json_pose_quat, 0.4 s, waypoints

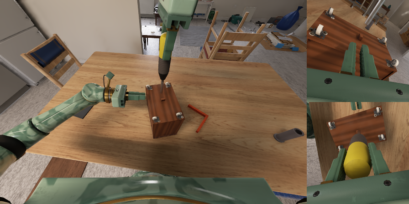R 447 -33 411, -1 10 -100, 99 13 0, 37. L 446 47 209, 7 -99 -14, -95 -11 30, 9. Base. Head 0 54. Camera 156 0 562, 59 0 -81, 0 -100 0
{"right": {"position": [0.447, -0.033, 0.411], "rotation": [0.035, -0.657, -0.752, -0.033], "gripper": 0.037}, "left": {"position": [0.446, 0.047, 0.209], "rotation": [0.516, 0.622, -0.426, 0.407], "gripper": 0.009}, "base": [0.000, 0.000, 0.000], "head": [0.000, 0.941]}

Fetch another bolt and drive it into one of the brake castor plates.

{"right": {"position": [0.441, -0.037, 0.413], "rotation": [0.036, -0.657, -0.752, -0.031], "gripper": 0.000}, "left": {"position": [0.453, 0.091, 0.191], "rotation": [0.543, 0.740, -0.297, 0.262], "gripper": 0.010}, "head": [0.000, 0.939]}
